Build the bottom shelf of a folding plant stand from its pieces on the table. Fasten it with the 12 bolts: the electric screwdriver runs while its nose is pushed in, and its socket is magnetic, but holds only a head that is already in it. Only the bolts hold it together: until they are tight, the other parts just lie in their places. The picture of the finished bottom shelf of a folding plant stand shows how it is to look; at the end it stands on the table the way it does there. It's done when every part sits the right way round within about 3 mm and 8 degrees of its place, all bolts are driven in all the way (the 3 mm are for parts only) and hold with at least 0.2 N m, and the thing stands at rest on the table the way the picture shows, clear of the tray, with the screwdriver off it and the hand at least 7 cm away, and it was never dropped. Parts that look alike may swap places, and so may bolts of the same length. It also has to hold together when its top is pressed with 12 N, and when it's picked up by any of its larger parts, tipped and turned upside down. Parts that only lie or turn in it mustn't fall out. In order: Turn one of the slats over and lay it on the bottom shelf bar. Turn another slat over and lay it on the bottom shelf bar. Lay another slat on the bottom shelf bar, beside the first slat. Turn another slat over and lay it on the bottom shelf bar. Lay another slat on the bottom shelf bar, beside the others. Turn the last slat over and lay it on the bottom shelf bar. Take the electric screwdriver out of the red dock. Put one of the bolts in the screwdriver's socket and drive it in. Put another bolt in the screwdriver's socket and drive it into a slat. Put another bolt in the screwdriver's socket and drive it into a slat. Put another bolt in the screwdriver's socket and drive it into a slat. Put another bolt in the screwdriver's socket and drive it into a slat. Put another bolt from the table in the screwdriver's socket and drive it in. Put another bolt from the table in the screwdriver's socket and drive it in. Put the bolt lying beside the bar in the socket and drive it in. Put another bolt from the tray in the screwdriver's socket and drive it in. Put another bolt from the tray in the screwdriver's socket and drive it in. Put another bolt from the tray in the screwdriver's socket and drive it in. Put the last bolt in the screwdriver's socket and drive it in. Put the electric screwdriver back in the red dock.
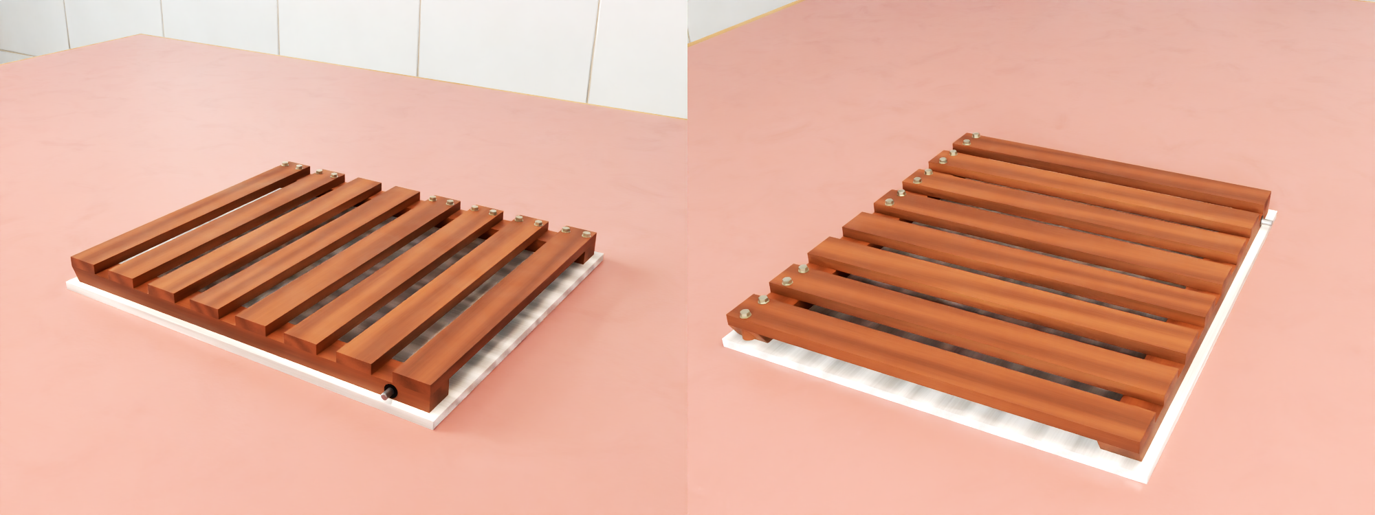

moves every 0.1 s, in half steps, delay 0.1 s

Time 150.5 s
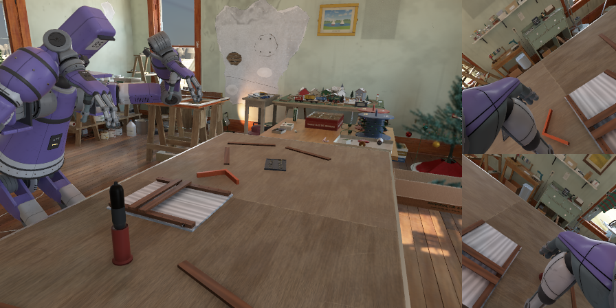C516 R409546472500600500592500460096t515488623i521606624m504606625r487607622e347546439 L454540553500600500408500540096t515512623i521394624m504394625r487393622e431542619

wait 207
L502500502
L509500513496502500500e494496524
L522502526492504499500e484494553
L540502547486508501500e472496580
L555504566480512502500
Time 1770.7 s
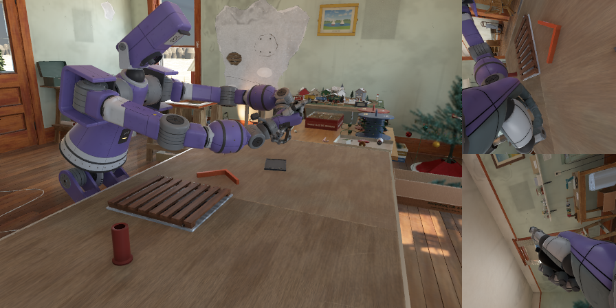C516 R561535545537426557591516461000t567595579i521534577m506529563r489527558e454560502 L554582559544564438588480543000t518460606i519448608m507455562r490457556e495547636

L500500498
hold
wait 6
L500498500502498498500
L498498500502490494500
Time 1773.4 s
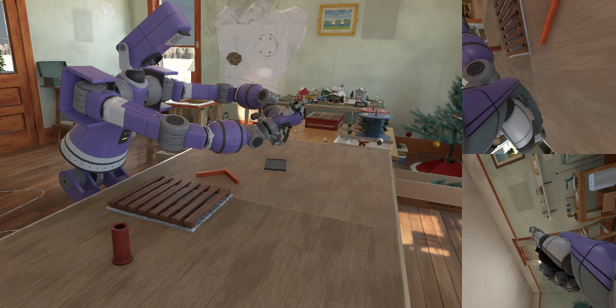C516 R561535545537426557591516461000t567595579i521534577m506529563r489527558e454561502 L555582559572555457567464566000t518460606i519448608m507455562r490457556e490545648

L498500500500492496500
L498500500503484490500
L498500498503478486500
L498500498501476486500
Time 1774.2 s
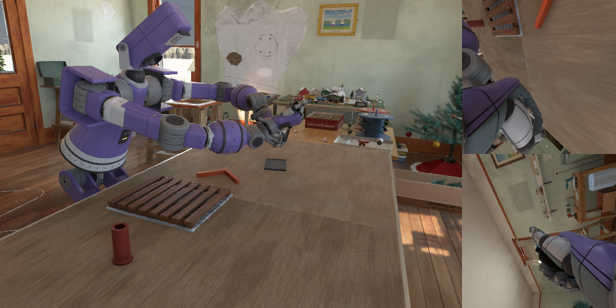C516 R561536545537427557591516461000t567595579i521534577m506529563r489527558e454561502 L555582559586544476545455577000t518460606i519448608m507455562r490457556e488544651

L500498500500492494500
L500498500
hold
hold
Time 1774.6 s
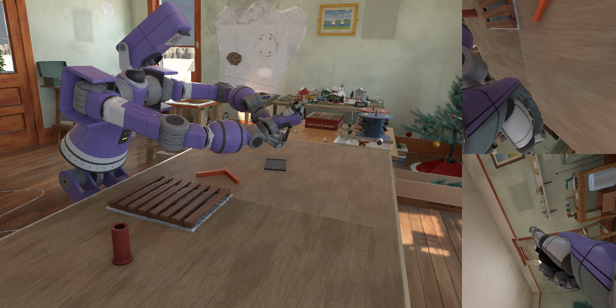C516 R561535545537427557591516461000t567595579i521534577m506529563r489527558e454561502 L555582559590540482537453580000t518460606i519448608m507455562r490457556e488545651

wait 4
L500500500502496498500
L500500498503488492500e504498494
L498500498501482488500
L498500498501480488500
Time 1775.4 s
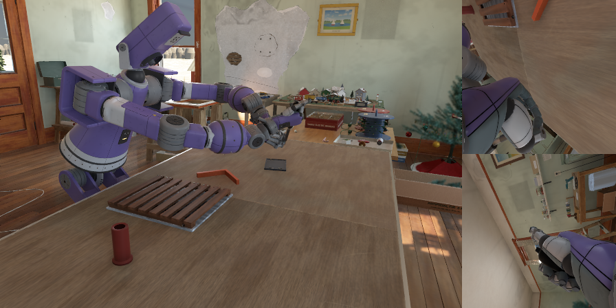C516 R561536545537427557591516461000t567595579i521534577m506529563r489527558e454561502 L555582559591538486533451581000t518460606i519448608m507455562r490457556e489545650

L498500498501478486500
L498502496503476486500
L498500498503480488500
L498502498501484490500
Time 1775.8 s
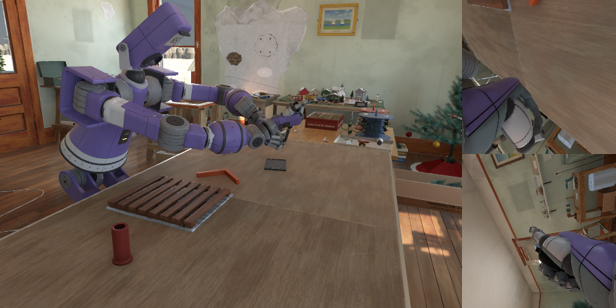C516 R561536545537427557591516461000t567595579i521534577m506529563r489527558e454561502 L555582559596529502514448584000t518460606i519448608m507455562r490457556e490548647

L498500500501490492500
hold
hold
hold
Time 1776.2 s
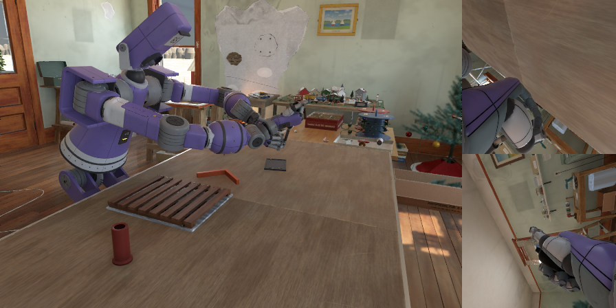C516 R561536545537427557591516461000t567595579i521534577m506529563r489527558e454561502 L555582559597524509505447585000t518460606i519448608m507455562r490457556e491550645

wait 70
Li503514491
L500500500t501487492i502511493
Lt501490494i502509495
Lt500496498i500504498
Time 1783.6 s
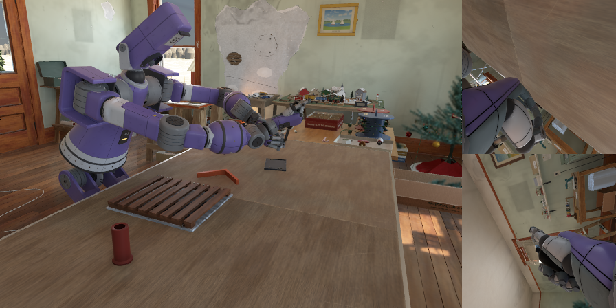C516 R561536545537426557591516461000t567595579i521534577m506529563r489527558e454561502 L555582559597524509505447585000t518460606i519448608m507455562r490457556e491550645

Lt500501500i499500500
Li500499500
Lt501502500i500498500
Lt501503500i500497500
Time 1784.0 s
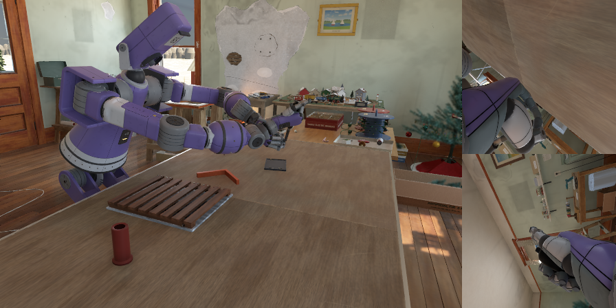C516 R561536545537426557591516461000t567595579i521534577m506529563r489527558e454561502 L555582559597524509505447585000t517460607i519447609m507455562r490457556e491550645

Lt500506500i499493500m500501504r500501503
Lt500504500m500501506r500502506
Li499496499r500503507
Lm500500506r500502506
